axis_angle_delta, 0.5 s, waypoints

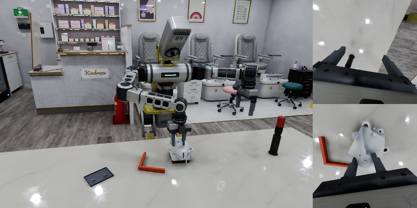R 472 -45 109, -1 1 -100, -3 100 1, 42. L 430 330 254, 0 -1 -100, -100 1 0, 110. Base. Camera 1327 -342 645, -92 19 -34, 20 98 1

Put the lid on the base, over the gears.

right position: 0.0 0.0 -0.1; rotation: -0.20 -0.98 0.06 0.7; gripper: 3.3
left position: 0.0 0.0 0.0
base: 0.0 0.0 0.0
